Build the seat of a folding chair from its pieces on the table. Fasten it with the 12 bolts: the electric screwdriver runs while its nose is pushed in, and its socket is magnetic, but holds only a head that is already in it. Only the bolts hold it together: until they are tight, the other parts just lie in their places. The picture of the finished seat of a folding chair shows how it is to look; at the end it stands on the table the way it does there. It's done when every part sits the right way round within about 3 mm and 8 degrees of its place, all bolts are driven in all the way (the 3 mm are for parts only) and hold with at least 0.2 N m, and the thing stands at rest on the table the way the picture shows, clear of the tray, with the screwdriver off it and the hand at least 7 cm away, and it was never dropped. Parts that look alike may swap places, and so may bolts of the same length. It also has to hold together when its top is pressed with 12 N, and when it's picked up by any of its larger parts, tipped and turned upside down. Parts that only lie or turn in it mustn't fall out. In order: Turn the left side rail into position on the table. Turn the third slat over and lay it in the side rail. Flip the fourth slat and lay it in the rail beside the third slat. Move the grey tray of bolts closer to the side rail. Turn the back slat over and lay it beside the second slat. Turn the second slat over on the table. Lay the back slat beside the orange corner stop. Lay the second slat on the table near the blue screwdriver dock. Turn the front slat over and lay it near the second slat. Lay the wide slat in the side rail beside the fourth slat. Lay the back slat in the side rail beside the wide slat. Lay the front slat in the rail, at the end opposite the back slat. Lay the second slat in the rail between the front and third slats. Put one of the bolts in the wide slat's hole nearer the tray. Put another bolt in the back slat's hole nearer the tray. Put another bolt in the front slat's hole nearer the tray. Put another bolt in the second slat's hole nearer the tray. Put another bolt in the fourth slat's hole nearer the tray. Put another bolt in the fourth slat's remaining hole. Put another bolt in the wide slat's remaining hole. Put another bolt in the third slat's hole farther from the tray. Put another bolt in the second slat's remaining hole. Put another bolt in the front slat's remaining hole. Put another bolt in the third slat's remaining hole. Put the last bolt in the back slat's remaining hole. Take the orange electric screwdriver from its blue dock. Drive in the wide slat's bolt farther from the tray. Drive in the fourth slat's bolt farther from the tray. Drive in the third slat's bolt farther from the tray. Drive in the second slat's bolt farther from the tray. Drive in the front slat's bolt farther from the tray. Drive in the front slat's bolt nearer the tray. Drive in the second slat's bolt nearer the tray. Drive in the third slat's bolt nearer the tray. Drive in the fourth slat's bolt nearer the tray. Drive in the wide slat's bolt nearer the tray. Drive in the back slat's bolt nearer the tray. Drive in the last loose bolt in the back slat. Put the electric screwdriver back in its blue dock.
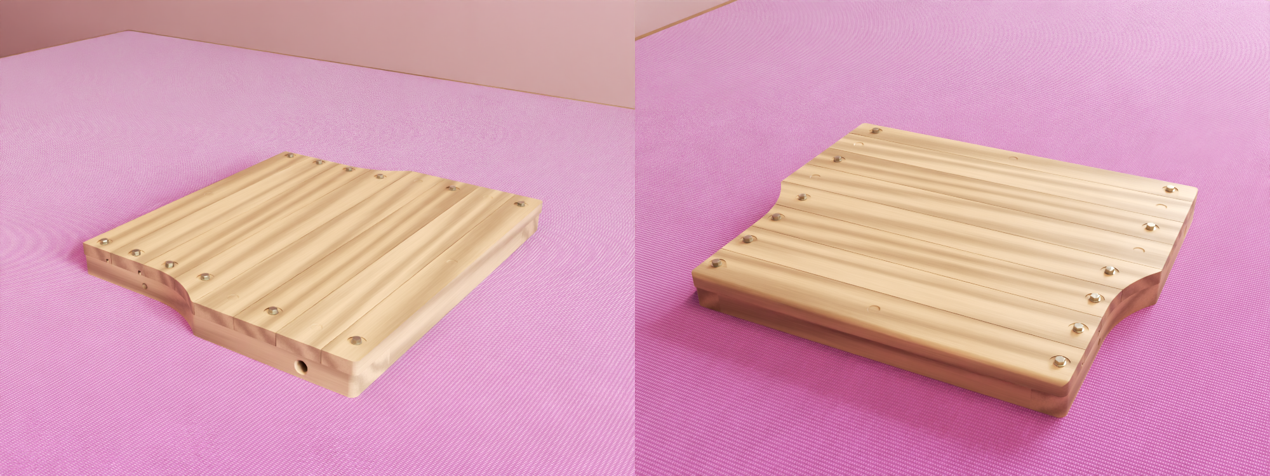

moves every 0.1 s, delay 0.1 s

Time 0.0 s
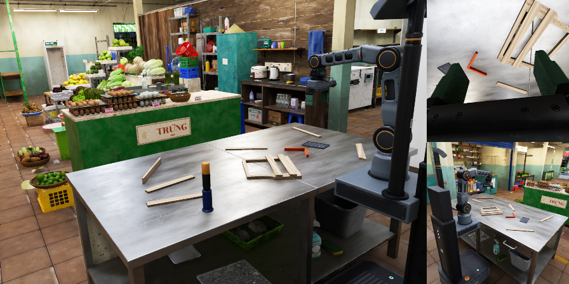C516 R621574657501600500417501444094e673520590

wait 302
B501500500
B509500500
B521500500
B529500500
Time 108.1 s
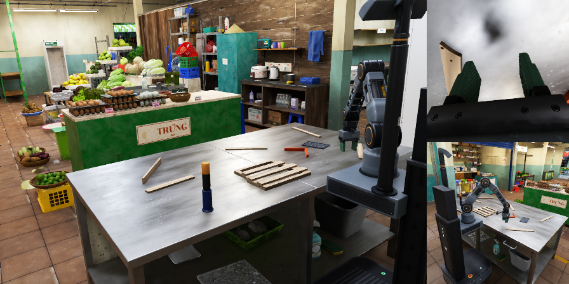C516 R682649697500600499400500493056e675536640

R545504507500526499500
R535505505500520499500
R521509503500512500500
R509510502500506500500
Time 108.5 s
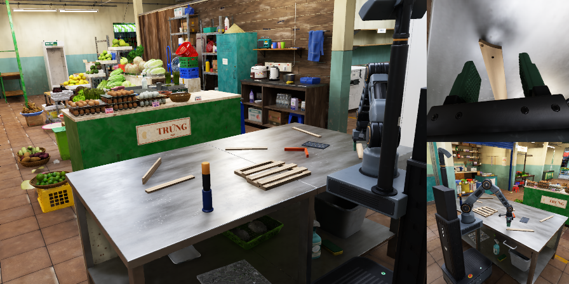C516 R699651700500600499404500528056e684539643

R502506501
hold
hold
hold
hold
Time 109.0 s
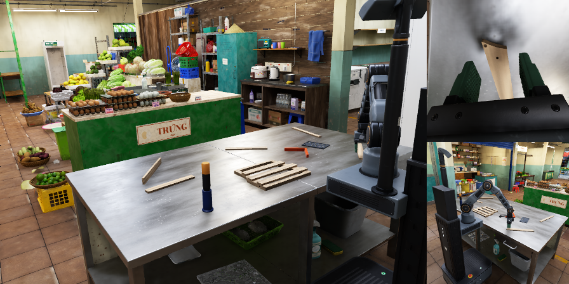C516 R700653700500600499405500531056e686541644

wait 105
R500501499500500500492
R499507496
R498513492
R498518492
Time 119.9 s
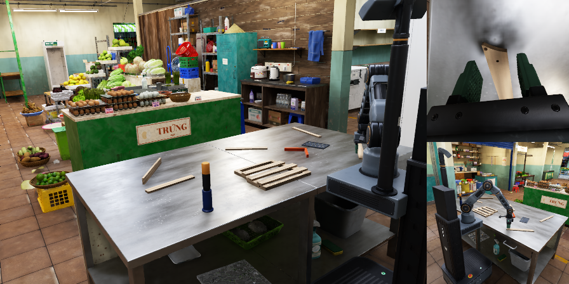C516 R700655699500600499405500531048e686541645

R499519494
R499515496
R499510498
hold
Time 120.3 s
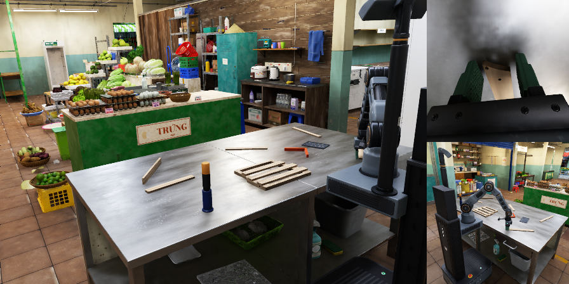C516 R700662696500600499405500531048e687544647

R500501501
hold
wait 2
R500500500500500499460
R500500500500500499460
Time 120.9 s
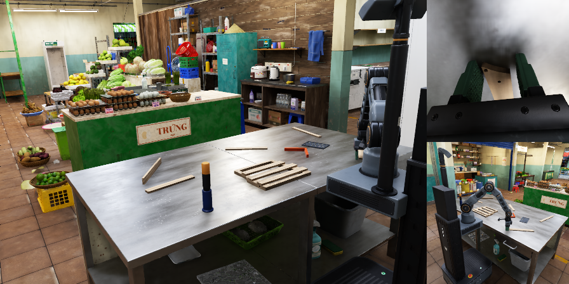C516 R700663697500600499405500531048e687545648

R500500500500500500460
R500500500500500500460
R500500500500500500464
hold
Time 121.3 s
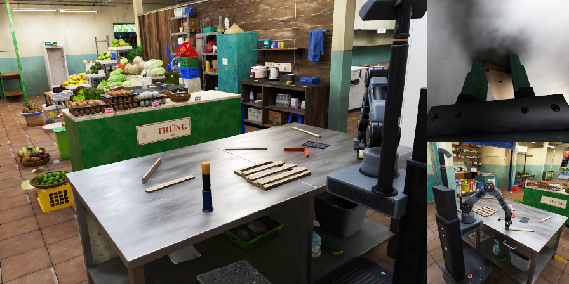C516 R700663697501600499405501531033e687545648

hold
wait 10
R499494499499500501500
R497482499496500502500
R493468500493501503500
